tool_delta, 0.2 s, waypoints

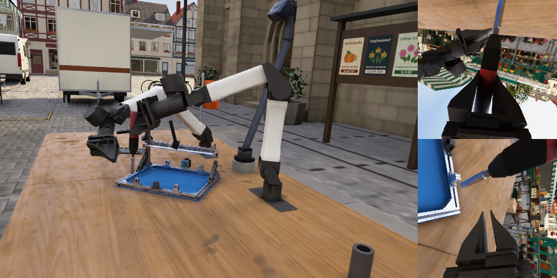R -313 307 1025, 15 49 -86, -9 -86 -51, 13. L -238 208 1008, -93 36 7, -7 2 -100, 31. Camera 408, 1 21 98, 100 -5 0

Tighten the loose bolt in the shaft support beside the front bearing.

R496499501490506491500 L510500502500500500490
